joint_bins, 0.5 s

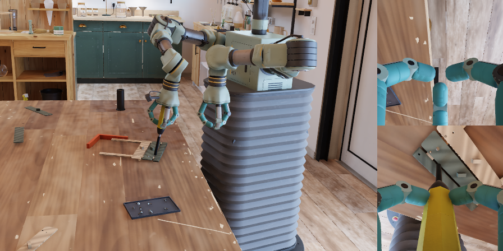R joints 106 -6 -114 88 -107 86 -11, 476 79 128, 16 -12 -98, -26 -96 7, 25, tips 0 -21 132, 18 9 133, -17 10 132. L joints 119 61 -118 131 -110 96 -130, 365 291 175, 0 0 -100, -97 -23 0, 15, tips 0 16 133, 13 -7 133, -14 -8 133. Torso joints 312. Base. Camera 1088 1597 644, -41 -86 -30, -91 42 4

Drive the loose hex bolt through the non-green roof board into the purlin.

127 128 128 128 128 128 129 18 128 128 128 128 128 128 128 128 128 128 128 128 128 128 128 128 27 128 128 128 128 128 128 128 128 128 128 128 128 128
